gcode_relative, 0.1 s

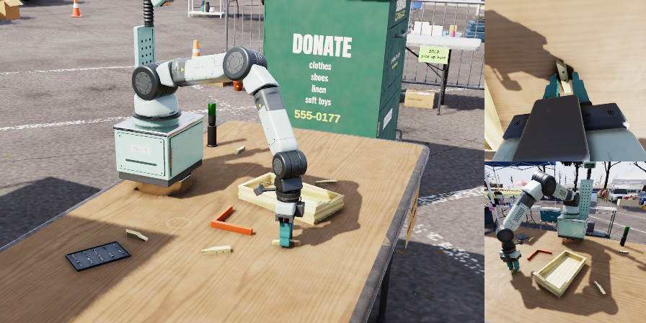R 540 -241 20, 0 0 -100, 13 -99 0, 28. Camera 987 -1631 770, -37 87 -34, 92 39 2

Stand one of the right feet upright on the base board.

G91 G1 X0.0 Y0.1 Z-1.9
